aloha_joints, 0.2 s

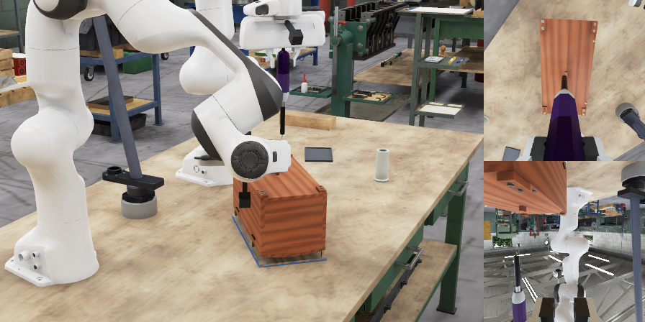R joints 18 4 -18 134 56 99 35, 431 -181 287, -51 82 -28, -85 -53 0, 16. L joints 37 -12 5 114 1 75 -185, 432 19 459, 4 -3 -100, -72 -69 0, 28. Camera 1130 -1456 757, -46 83 -32, 88 48 -1
[0.643, -0.217, 0.090, 1.995, 0.021, 1.311, -3.223, 0.35, 0.307, 0.072, -0.310, 2.339, 0.979, 1.720, 0.605, 0.19]

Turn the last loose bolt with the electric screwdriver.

[0.649, -0.167, 0.101, 1.926, 0.019, 1.323, -3.207, 0.00, 0.353, -0.044, -0.255, 2.565, 1.387, 1.496, 0.619, 0.19]
